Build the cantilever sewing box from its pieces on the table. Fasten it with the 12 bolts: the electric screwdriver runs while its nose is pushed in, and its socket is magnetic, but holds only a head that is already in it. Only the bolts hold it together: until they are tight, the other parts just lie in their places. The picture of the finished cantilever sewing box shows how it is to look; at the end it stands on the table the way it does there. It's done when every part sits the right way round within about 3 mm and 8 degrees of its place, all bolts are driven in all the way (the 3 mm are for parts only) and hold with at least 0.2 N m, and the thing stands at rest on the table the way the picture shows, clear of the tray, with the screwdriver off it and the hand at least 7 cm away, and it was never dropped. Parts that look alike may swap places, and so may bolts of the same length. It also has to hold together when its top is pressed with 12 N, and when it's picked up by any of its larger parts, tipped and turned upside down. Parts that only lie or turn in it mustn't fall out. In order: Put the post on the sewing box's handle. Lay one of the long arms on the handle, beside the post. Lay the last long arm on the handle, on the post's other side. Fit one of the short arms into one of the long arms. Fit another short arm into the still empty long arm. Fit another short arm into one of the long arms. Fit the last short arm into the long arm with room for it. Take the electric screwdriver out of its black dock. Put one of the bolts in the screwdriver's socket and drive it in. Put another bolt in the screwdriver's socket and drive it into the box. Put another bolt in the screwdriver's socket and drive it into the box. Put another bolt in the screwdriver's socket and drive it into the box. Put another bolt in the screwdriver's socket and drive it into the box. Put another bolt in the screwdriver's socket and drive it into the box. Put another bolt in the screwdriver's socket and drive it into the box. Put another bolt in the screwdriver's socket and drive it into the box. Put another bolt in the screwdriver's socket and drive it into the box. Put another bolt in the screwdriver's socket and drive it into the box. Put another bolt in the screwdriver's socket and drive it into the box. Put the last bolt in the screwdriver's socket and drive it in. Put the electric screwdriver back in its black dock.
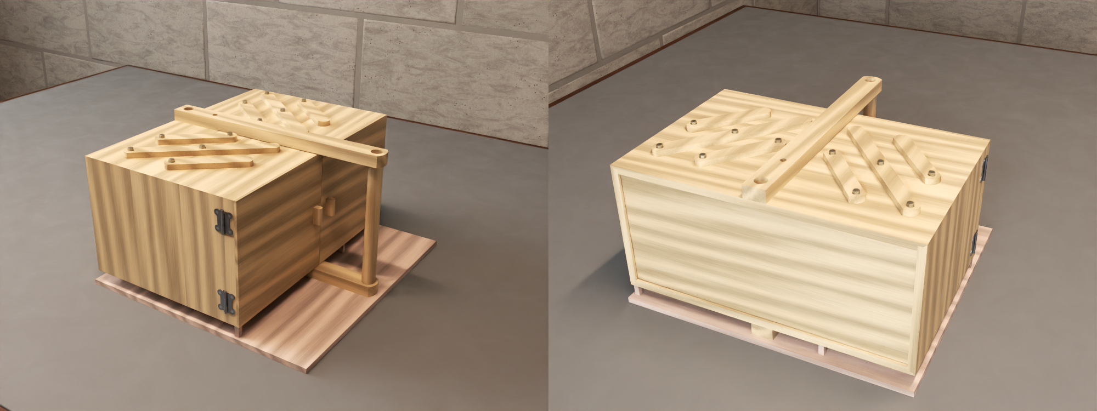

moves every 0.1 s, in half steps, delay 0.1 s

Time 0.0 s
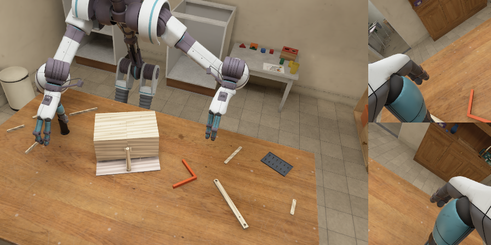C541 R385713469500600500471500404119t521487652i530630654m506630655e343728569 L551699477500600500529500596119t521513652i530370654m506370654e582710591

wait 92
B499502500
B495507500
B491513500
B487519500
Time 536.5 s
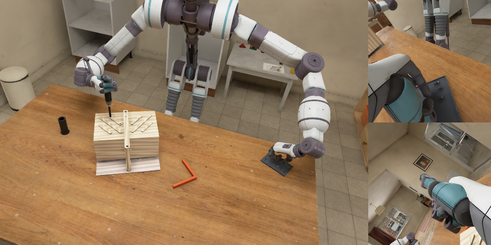C541 R446694535600494505505493400000t584617598i532549581m507544570e393733668 L651778505503599511581504441000t524454633i527430635m509445592e679674576

hold
hold
hold
L500502500
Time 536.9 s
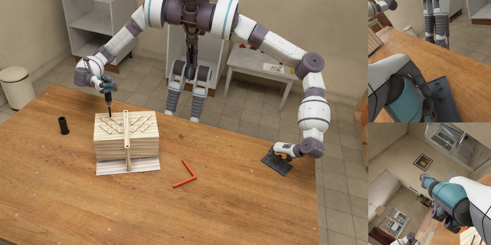C541 R446694535600494505505493400000t584617598i532549581m507544570e393733668 L651778505503599511581504441000t524454633i527430635m509445592e679674576

L501504504500502500500
L501508510500506500500
L502514514500508500500
L503520518500510500500
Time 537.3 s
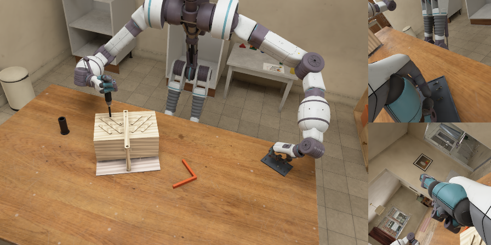C541 R446694535600494505505493400000t584617598i532549581m507544570e393732668 L651778506504599511580504440000t524454633i527430635m509445592e679674576

L503524518500512500500
L502524514500510500500
L500520508500506500500
L499516502
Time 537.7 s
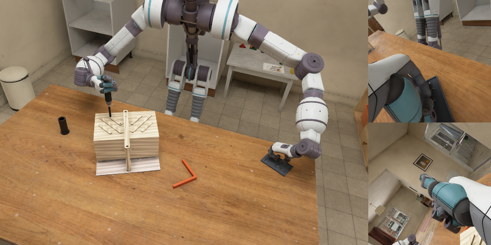C541 R446694535600494505505493400000t584617598i532549581m507544570e393733668 L652783509504599510575504434000t524454633i527430635m509445592e679676576

L498510501
L498506499
hold
hold
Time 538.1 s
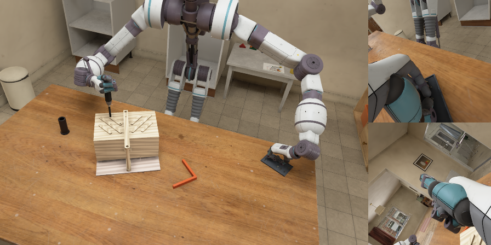C541 R446694535600494505505493400000t584617598i532549581m507544570e393732668 L652785510504599510574504433000t524453633i527430635m509445592e678677576

L500504500i500500501
Lt500501501
hold
hold
